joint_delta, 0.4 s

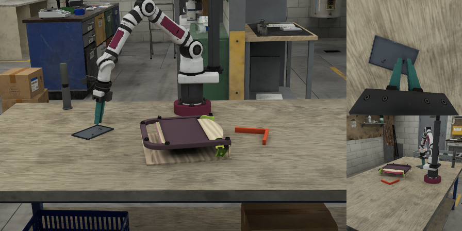R joints 52 44 99 -29 36 -115, 248 -383 42, -6 -21 -98, -95 33 -1, 13. Camera 2108 45 635, -95 -6 -29, -5 100 -3

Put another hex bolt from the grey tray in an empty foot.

R559545392667649269500
